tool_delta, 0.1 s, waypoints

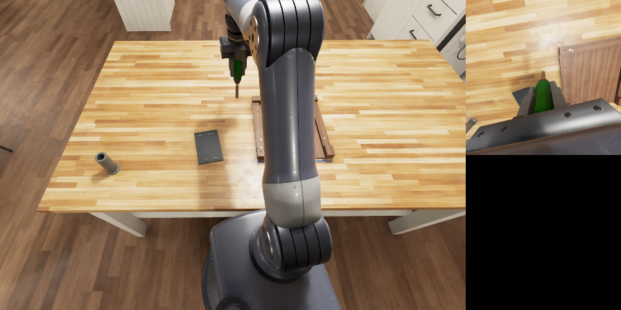R 17 504 645, 0 100 0, 99 0 16, 30. Base. Camera 1480, 0 86 51, 100 0 0

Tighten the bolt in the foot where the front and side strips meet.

R525569504500500500470 B500500500
